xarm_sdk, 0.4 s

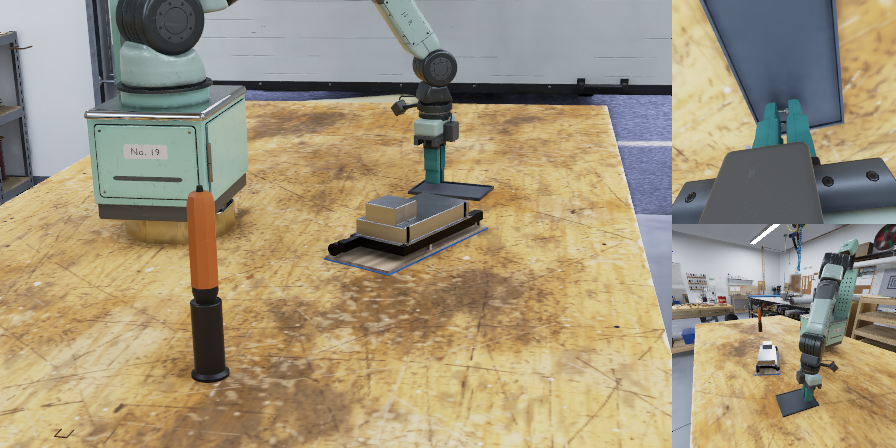R 428 320 25, 1 1 -100, -32 -95 -1, 11. Camera 637 -1728 570, -19 94 -30, 98 19 -2
arm.set_servo_cartesian([427.7, 319.7, 24.8, -179.1, 0.0, -18.4])
arm.set_gripper_position(98)

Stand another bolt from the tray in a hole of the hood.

arm.set_servo_cartesian([422.1, 302.2, 23.0, -180.3, 0.1, -20.0])
arm.set_gripper_position(78)
